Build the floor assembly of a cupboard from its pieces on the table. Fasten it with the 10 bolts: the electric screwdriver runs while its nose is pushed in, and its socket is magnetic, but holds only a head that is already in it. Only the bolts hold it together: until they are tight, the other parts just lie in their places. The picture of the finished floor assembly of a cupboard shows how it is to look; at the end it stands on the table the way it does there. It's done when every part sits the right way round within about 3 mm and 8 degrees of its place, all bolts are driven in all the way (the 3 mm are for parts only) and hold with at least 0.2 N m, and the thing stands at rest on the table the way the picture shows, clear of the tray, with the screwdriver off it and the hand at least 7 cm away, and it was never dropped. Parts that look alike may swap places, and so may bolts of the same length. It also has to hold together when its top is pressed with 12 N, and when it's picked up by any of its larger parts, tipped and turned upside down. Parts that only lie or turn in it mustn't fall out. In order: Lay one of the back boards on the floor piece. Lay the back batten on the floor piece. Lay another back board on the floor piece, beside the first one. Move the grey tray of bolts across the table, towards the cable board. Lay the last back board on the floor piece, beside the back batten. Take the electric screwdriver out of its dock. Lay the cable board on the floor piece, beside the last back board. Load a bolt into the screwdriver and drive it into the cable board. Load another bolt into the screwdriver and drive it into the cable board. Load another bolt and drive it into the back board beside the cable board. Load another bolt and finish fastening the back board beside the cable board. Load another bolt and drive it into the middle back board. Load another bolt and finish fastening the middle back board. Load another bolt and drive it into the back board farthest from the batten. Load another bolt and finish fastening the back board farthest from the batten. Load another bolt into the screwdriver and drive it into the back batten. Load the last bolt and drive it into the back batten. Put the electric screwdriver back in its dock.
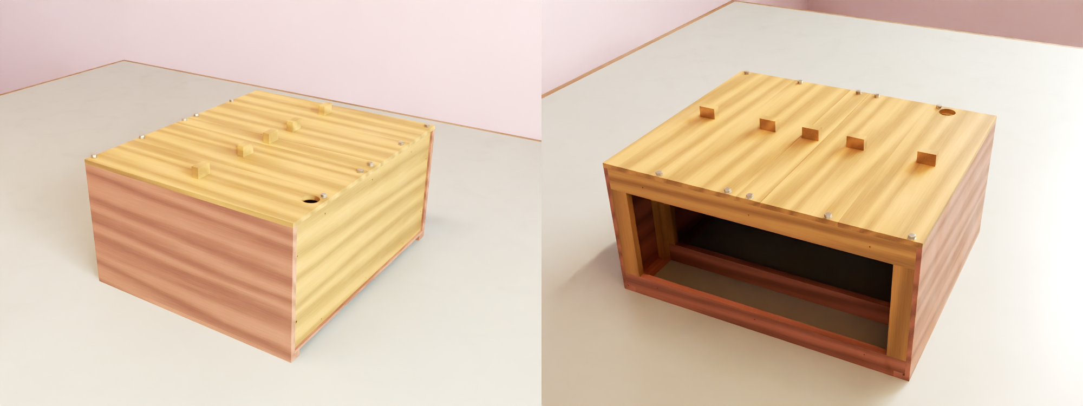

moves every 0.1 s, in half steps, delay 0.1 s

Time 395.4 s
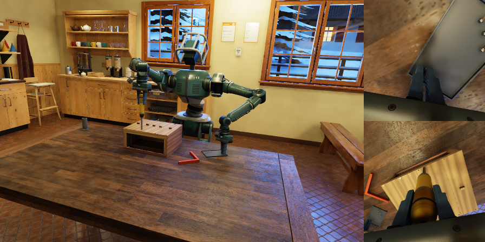C515 R446569593500600499415500552031e422517667 L575649602501599489444510582006e633556637

L502502499500498500505
hold
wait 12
L500500500
L497498503
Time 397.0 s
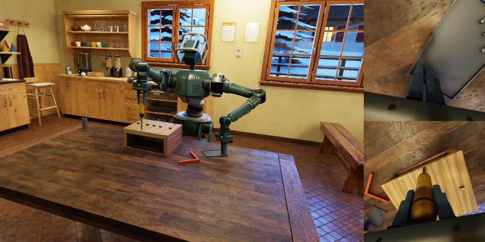C515 R446569593500600499415500552031e422517667 L575649602501599489444510582006e633557637

R500500500 L493496504
L491496504
R499504502 L490498505
R499506502 L492502506
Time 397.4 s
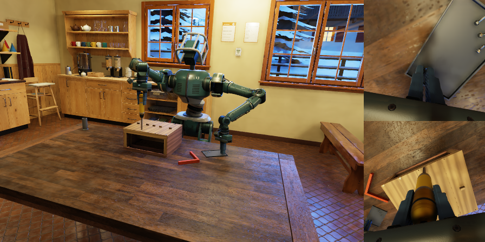C515 R446570593500600499415500552031e422517667 L573648603501599489444510582006e632557636

R500506500 L492504506500500500514
R500506500 L495502503500500500506
R500508500
hold
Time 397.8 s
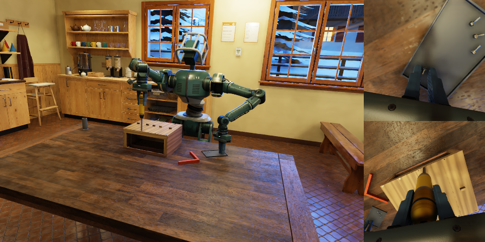C515 R446571593499600499415500552031e422517667 L572649603501599489444510582012e632557635

R498508499 L500500500
R498508499 L500496500
L500490500
R498508499 L501488498
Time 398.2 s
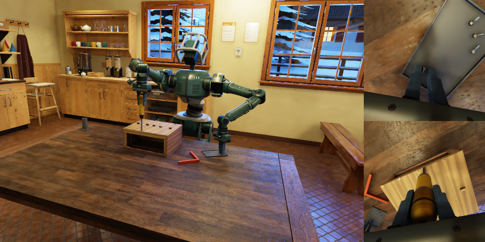C515 R446571593500600499415501552031e422517667 L572648603501599489444510582012e632557636

L501488498502500501500
R500510500 L502490501506500502500
R499510502 L501490502510500503500
L503490503512500503500
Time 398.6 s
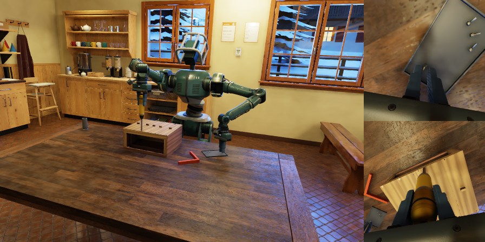C515 R446571593500600499415500552031e422518667 L572645604500600493444506582012e633556636

L505490504510500503500
L505490504510500503500
R500510500 L503492503510500503500
hold
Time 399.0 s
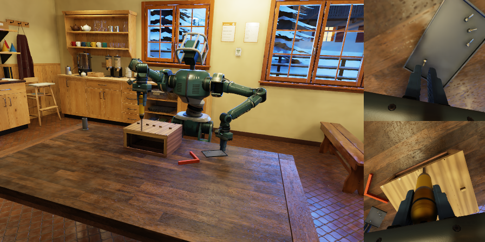C515 R446571593500600498415501552031e422518667 L573643604498600500443499582012e634555637

R500510500
hold
R500510500
hold
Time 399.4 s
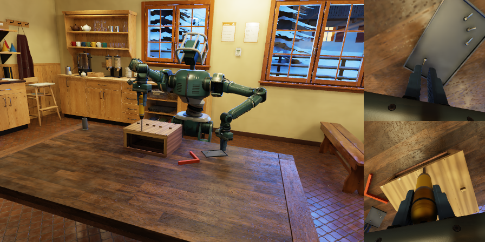C515 R446571593500600498415500552031e422518667 L573643604498600500444498582012e634555637

hold
R500510500
hold
R500510500
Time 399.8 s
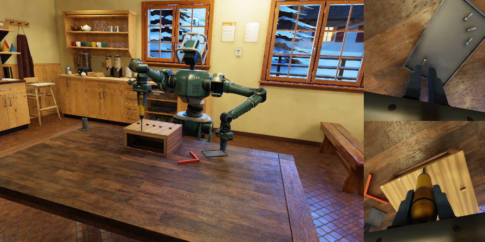C515 R446572593500600498415500552031e422518667 L573643604498600500443498582012e634555637

hold
R500512500
hold
hold
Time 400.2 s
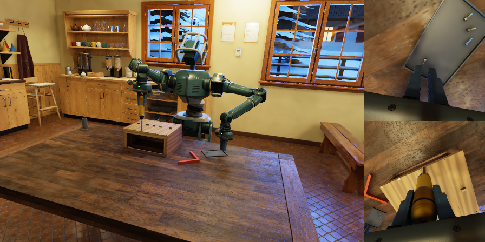C515 R446572593499600499415500552031e422518667 L573643604498600500444498582012e634555637

hold
hold
hold
R498510499
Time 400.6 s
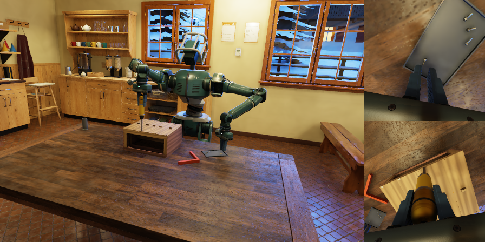C515 R446572593499600499415500552031e422518667 L573643604498600500444498582012e634555637

hold
hold
R500510500
hold
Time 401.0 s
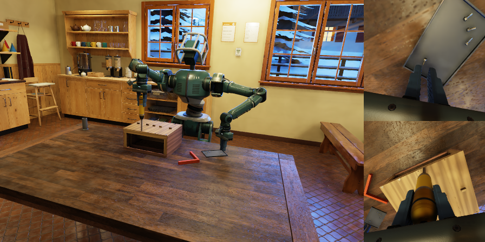C515 R446572593500600499415500552031e422518667 L573643604498600500444498582012e634555637

hold
hold
R498510499
hold
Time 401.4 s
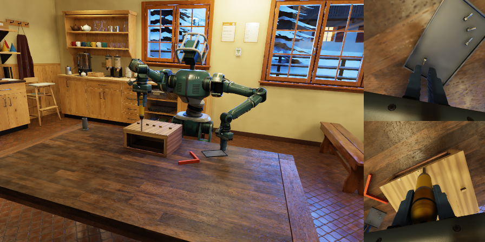C515 R446572593500600499415500552031e422518667 L573643604498600500443498582012e634555637

hold
hold
hold
hold
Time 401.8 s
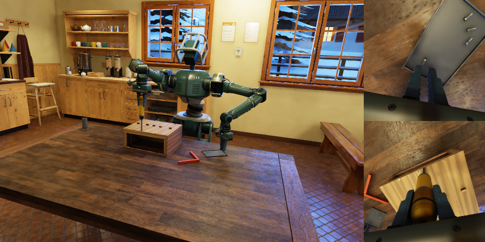C515 R446572593500600499415500552031e422518667 L573643604498600500443498582012e634555637

hold
hold
hold
hold
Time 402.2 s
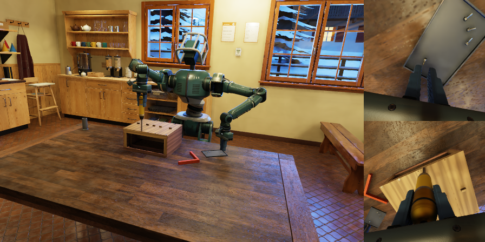C515 R446572593500600499415500552031e422518667 L573643604498600500443498582012e634555637

R500508500
R499504502
R499500502
R498498499
R498498499
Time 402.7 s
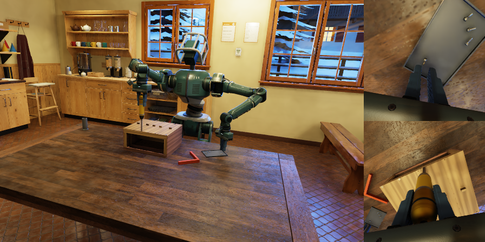C515 R446572593500600499415501552031e422518667 L573643604498600500443498582012e634555637

hold
hold
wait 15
L500504500501504498503e495494495
L502510499501514498500
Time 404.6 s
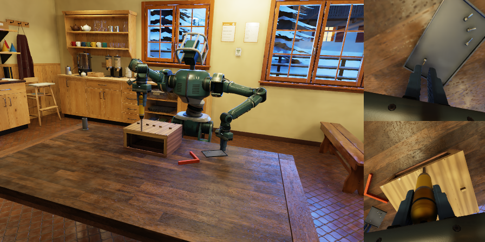C515 R446572593500600499415501552031e421517667 L573644604498600501444499583015e633554637

L502518499500520500495
L504524499500520500500
L502522499500514500500
L501520498
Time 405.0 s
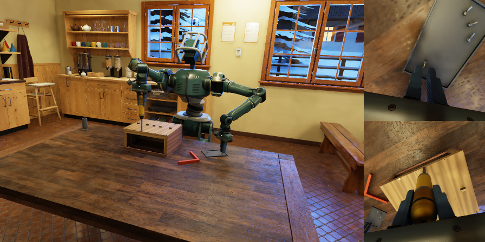C515 R446572593500600499415501552031e421517667 L574647604499600501455499589010e632555636

L500516500500502500500
hold
hold
R500500500
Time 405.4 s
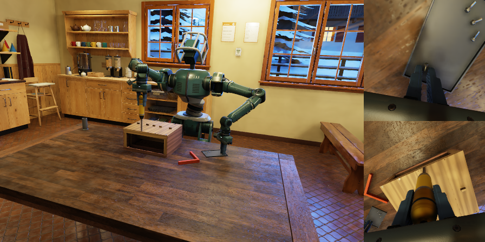C515 R446572593500600498415501552031e421517667 L574649604499600501456499590010e632556635

hold
hold
L500506500500500500490
L500504500
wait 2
L500502500
L500492500
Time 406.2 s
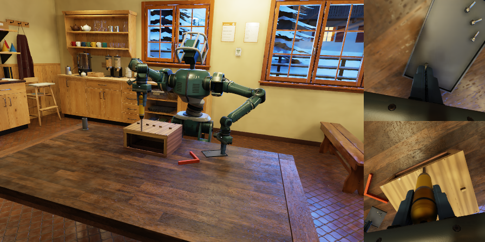C515 R446572593500600498415501552031e421517667 L574649604499600501457499590002e632556635

L500478500
L500470500
L499472502
L500482500
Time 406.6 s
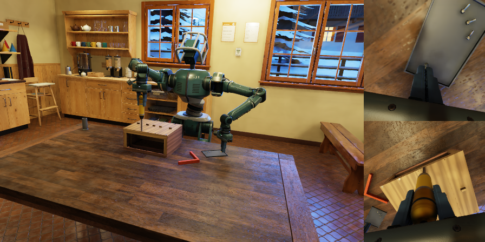C515 R446572593500600499415501552031e421517667 L574644604499600501456499590002e633554637

hold
hold
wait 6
R497500503499500498500 L496496501501502502500
R488500507496500493500 L484488499502508507500
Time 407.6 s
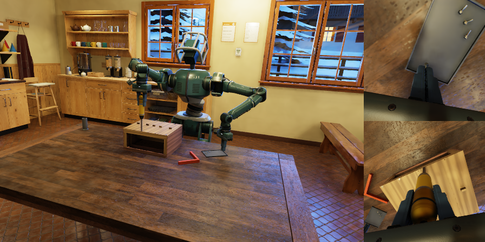C515 R446572593500600499415501552031e421517667 L574643604499600501457499590002e633554637

R476502512492500483500 L467478499505514512500
R464504517487500473500 L449468502509522519500
R458508523484500468500 L435458502511528526500
R455512525482500468500 L425450501510530530500
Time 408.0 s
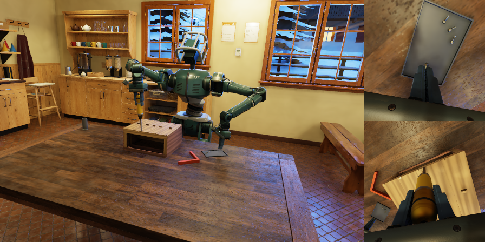C515 R440572596515598491416518551031e409521677 L566638605488599507469490595002e632553635

R456514523484500468500 L418448502509532534500e483492480
R463514519487500473500 L418448502508534536500
R473512513489500480500 L418446502507532535500
R485504508493500490500 L418446503504530537500
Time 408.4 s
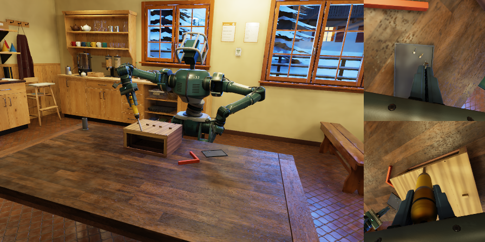C515 R431574601536591480423542548031e399529688 L549626605467593518496479598002e628552631

R493494504497500495500 L418448503502530538500
R498484501 L420448504501530540500
R502472501 L420446504499528539500
R508458502 L418446502497526541500
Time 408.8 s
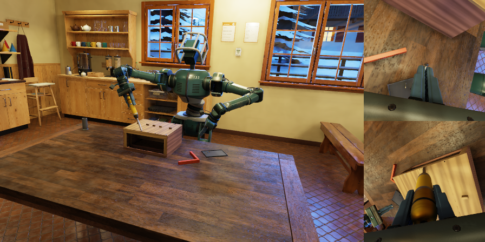C515 R429573602540589478424545547031e398529690 L532614606448581529524481595002e623555627

R523452507 L418446502497526541500
R554460514 L427452500496522536500e467512478
R582468519 L440460499496516530500
R595472523 L456472500496510522500
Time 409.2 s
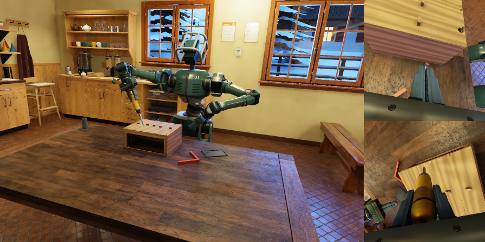C515 R437564604539589478424545547031e399525690 L516604607434565537544493590002e616558622

R597472524e513472498 L472484502498506516500
R595472523 L487492501
R596470521
R598468520
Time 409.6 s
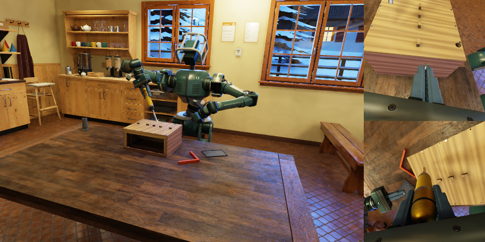C515 R458559609539589478424545547031e403519688 L511600607430559539547499588002e615560622

R598470520
R598470522
R593472523e535462479
R584476520
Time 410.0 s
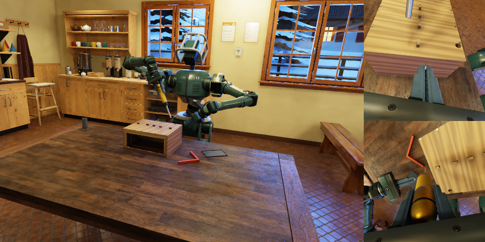C515 R479553613539589478424545547031e410512683 L511600607430559539547499588002e615559622

R568488515
R544506506
R521514500
R505510497 L500500500500502500500
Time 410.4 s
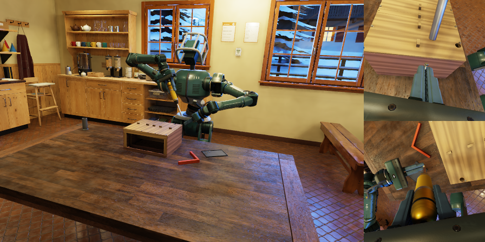C515 R491552616539589478424545547031e414509680 L511600607430559539547499588002e615559622

R500502500498500499500
hold
hold
hold
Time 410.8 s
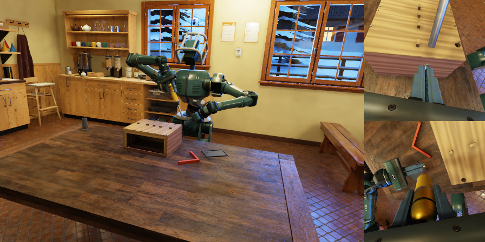C515 R492553615539589477424545547031e414509680 L511600607430559539548498588002e614559622

hold
hold
hold
hold
hold
R500498500
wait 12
R504504499
R509516496
R514526496
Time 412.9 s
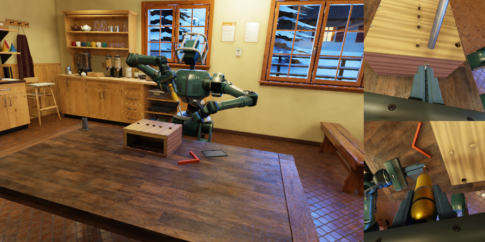C515 R492554615539589477424545547031e414510679 L511600607430559539548499588002e614559622

R514528496
R511522497
R505514497
R501506498496490501500
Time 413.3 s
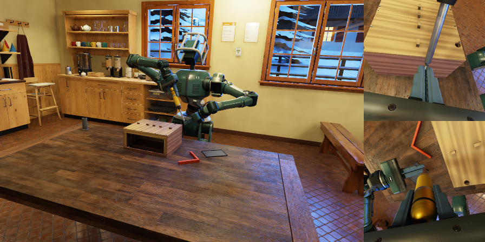C515 R495560614539589477424545547031e415511677 L511600607430559539548499588002e614559622

R500500500488472507500
R500500500481458509500 L500498500
R498500499480454511500
R498500499480454511500
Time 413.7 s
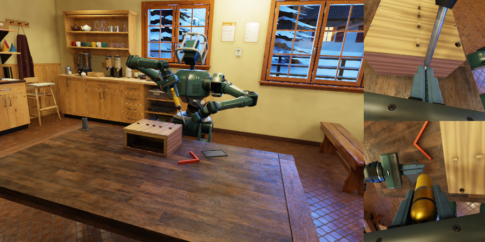C515 R495560615540589477413544520031e414514676 L511600607430560539548498588002e614559622

R498498499480454511500
R499498502480454511500e499506498
R500498500478454510500
R502498501478454510500
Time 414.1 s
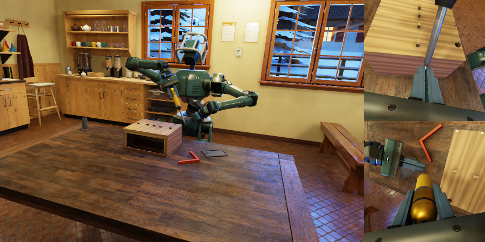C515 R495560615540589478409537482031e414516675 L511600607430560539548499588002e614559622

R500500500480454511500
R500500500480454511500
R500498500480454511500
R500498500485464508500
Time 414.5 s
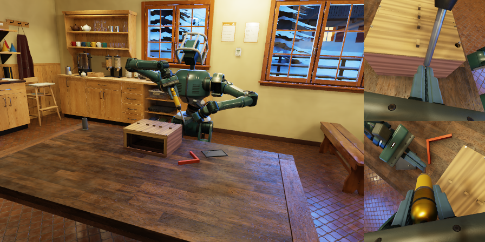C515 R495560616540589478418524448031e413519674 L511600607430559539548499588001e614559622

R500498500493482504500
hold
R498496501
hold
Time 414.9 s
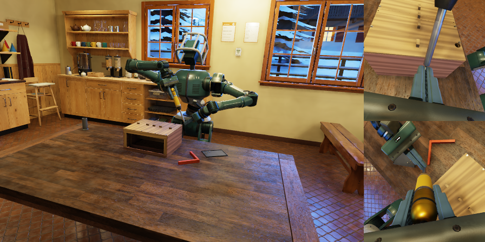C515 R495560616540589478422521441031e413519674 L511600607430559539548499588001e614559622

R498496501
hold
hold
hold
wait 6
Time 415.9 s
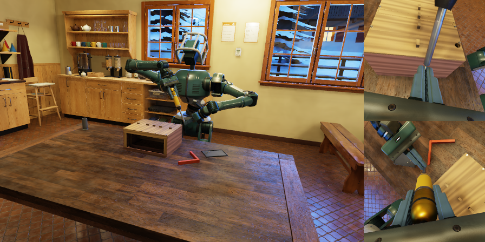C515 R495560616541589478422521441031e413519674 L511600607430559539548498588002e614559622

hold
hold
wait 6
L499500502500500500514
L499500502500500500508
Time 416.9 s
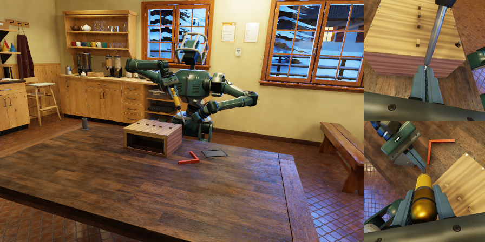C515 R495560616540589478422521441031e413519674 L511600607430560539548499588002e614559622

hold
hold
hold
hold
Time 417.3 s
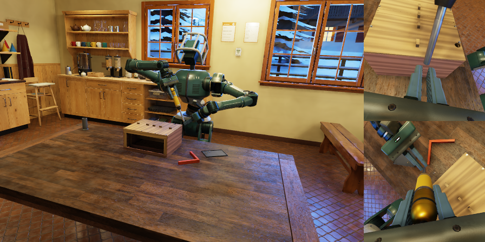C515 R495560616540589478422521441031e413519674 L511600607430560539548498588010e614559622

R499496502
R498492501
R495486503
R492480506
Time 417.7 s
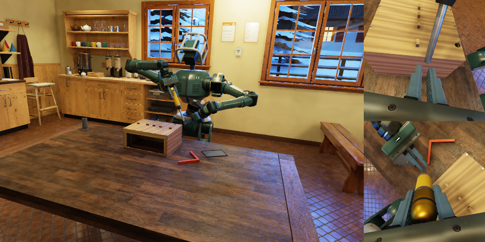C515 R495559617540589479422521441031e413519674 L511600607430560539548498588010e614559622

R486480513 L502500499
R475486522501500504500 L505500495
R462494533504500507500 L514500496505494495500
R450498544505500510500 L523500500515484484500
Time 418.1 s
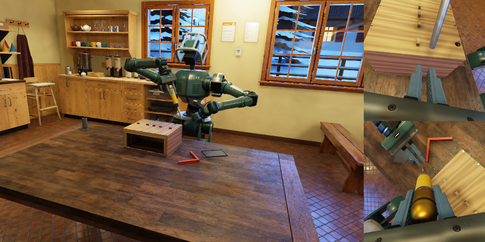C515 R489556621538590480422519441031e410518678 L512600606430560539547497588010e615559622

R442498550505500510500e470492547 L534502504525470472500
R438498555507500512500 L546502507534458462500
R438498555509500513500 L554502507539450457500
R437500553509500513500 L557504506540444453500
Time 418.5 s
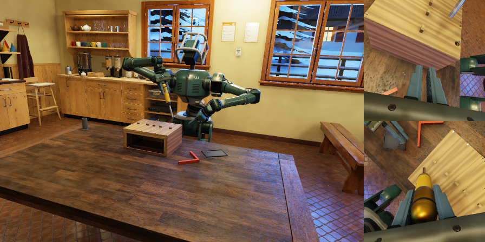C515 R477556632530594484420515442031e403517689 L521601607436568535516467593010e621553625

R438502551506500514500 L555506503539440453500
R438502551506500514500 L555504503536438454500e526466520
R438500551509500513500e480506548 L557504504535436458500
R438500549507500512500 L555506503532434459500e524476519
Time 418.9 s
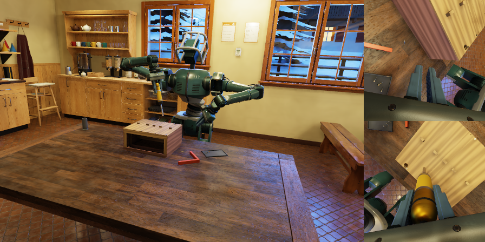C515 R464557643520597489419510443031e398518699 L532602607446579528461447576010e627547629

R440504551507500512500 L549514502531432459500
R440500551506500514500 L538518498528432460500
R439506553508500515500 L530534503526430462500
R441504552509500513500 L523538500523426463500
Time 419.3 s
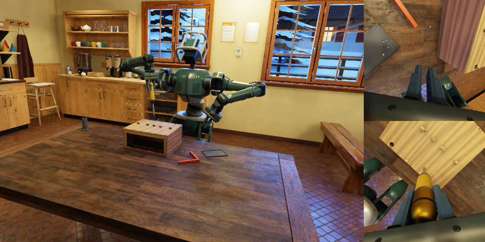C515 R451558654510599494418505443031e393521710 L541607606458588521418453533010e629545632

R444504550507500512500 L516542501521424464500e488490490
R445506547507500512500 L513544499518424466500
R456510537505500510500 L511546497514424467500
R476516520 L509552498511422468500
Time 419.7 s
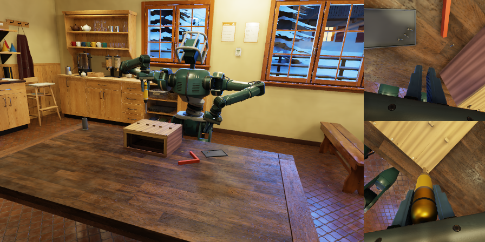C515 R440560664502600498418501443031e391526720 L545617606472595514406475477010e626543629

R491516508501500502500 L506554500508420471500e473500478
L506556500506420473500
L505554497503420474500
L504554499501418475500e463510475
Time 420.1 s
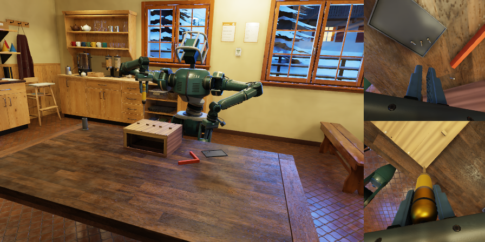C515 R439563665501600499418500443031e390528721 L547629605486599506432495427010e620545624

L504552499498420479500
L505554497495426480500
L504550499494442484500
L502540501496468493500
